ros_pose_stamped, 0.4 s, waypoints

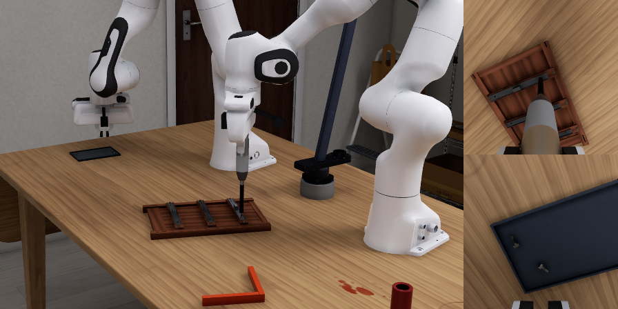R 352 -698 66, 0 0 -100, 92 -40 0, 11. L 323 72 221, -1 1 -100, 71 71 0, 32. Camera 1359 1529 774, -54 -78 -31, -83 56 2
right_pose: {position: {x: 0.3525, y: -0.6982, z: 0.0655}, orientation: {x: 0.837, y: 0.547, z: 0.001, w: 0.000}}
right_gripper: {position: 0.0110}
left_pose: {position: {x: 0.3228, y: 0.0722, z: 0.2215}, orientation: {x: -0.382, y: -0.924, z: -0.004, w: 0.009}}
left_gripper: {position: 0.0322}

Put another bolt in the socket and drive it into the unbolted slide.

right_pose: {position: {x: 0.3559, y: -0.7035, z: 0.0615}, orientation: {x: 0.687, y: 0.727, z: 0.000, w: -0.002}}
left_pose: {position: {x: 0.3228, y: 0.0720, z: 0.2224}, orientation: {x: -0.382, y: -0.924, z: -0.004, w: 0.009}}
left_gripper: {position: 0.0000}
